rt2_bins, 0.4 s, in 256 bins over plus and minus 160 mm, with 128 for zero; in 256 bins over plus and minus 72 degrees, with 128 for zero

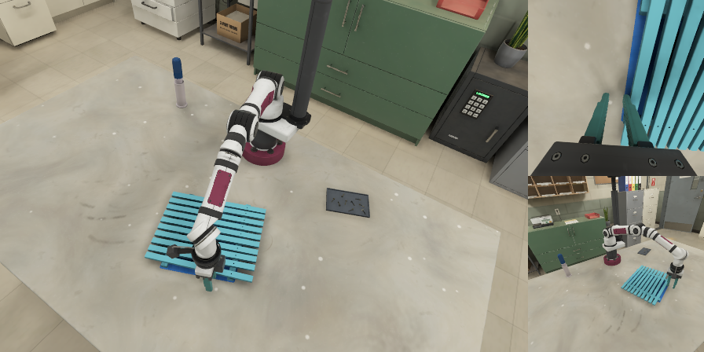R 531 175 21, -1 3 -100, -92 -40 0, 25. Camera 809 435 902, -59 -30 -75, -54 84 9

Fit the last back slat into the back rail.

0 125 126 128 128 128 128 174
